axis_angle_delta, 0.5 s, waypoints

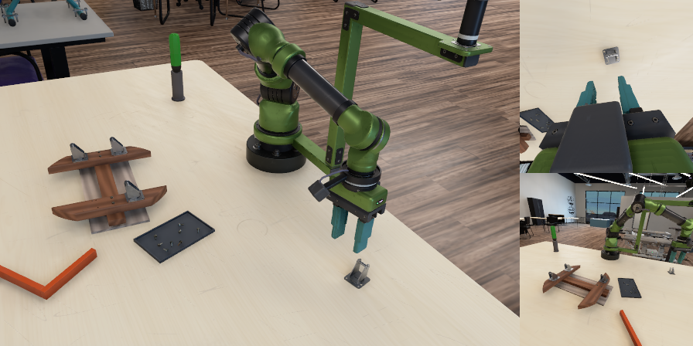R 118 468 107, 1 2 -100, -22 98 1, 42. Camera 602 977 674, -42 -74 -54, -88 47 3

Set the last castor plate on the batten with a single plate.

position: -3.9 1.2 -3.0; rotation: -0.39 0.31 0.87 1.9
